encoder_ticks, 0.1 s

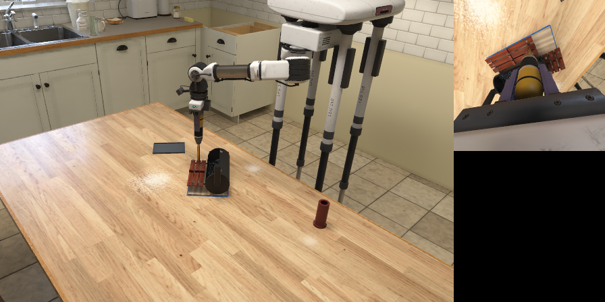R joints -44 107 95 107 75 81 -6, 714 -80 214, 0 0 -100, -82 -57 0, 36. Torso joints 663. Base. Camera 1571 998 891, -60 -63 -50, -74 67 4
1545,3267,3126,3268,2899,2966,1981,36,663,0,0,2048

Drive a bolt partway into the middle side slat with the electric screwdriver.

1546,3267,3126,3275,2900,2963,1974,0,663,0,0,2048
